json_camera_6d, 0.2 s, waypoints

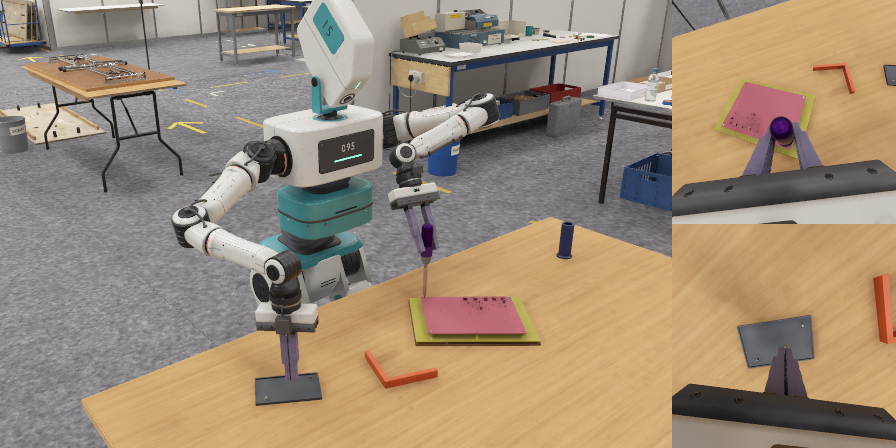R -99 336 1486, 5 95 32, 99 1 -17, 2. L 246 60 1774, 25 95 -17, -91 17 -37, 32. Base. Camera 925, -2 -92 -38
{"right": {"position": [-0.099, 0.336, 1.486], "rotation": [0.163, -0.324, 0.932, 0.985, 0.008, -0.170], "gripper": 0.002}, "left": {"position": [0.246, 0.060, 1.774], "rotation": [0.321, -0.245, -0.915, -0.915, 0.170, -0.367], "gripper": 0.032}, "base": [0.000, 0.000, 0.000]}

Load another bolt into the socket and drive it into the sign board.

{"right": {"position": [-0.071, 0.312, 1.510], "rotation": [0.229, -0.434, 0.871, 0.963, -0.031, -0.269], "gripper": 0.000}, "left": {"position": [0.245, 0.058, 1.772], "rotation": [0.321, -0.248, -0.914, -0.914, 0.169, -0.368], "gripper": 0.000}, "base": [0.000, 0.000, 0.000]}
